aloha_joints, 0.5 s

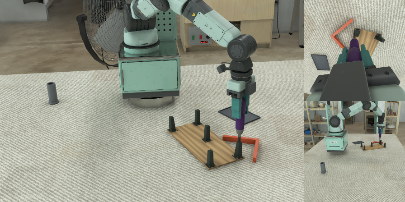R joints -13 59 35 73 -36 57 7, 508 292 172, 0 1 -100, 73 -69 -1, 35. Camera 1819 -7 840, -91 0 -42, 3 100 -4
[-0.230, 1.038, 0.618, 1.277, -0.630, 1.003, 0.122, 0.37]

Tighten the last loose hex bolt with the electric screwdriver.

[-0.233, 1.027, 0.621, 1.269, -0.621, 1.024, 0.118, 0.00]
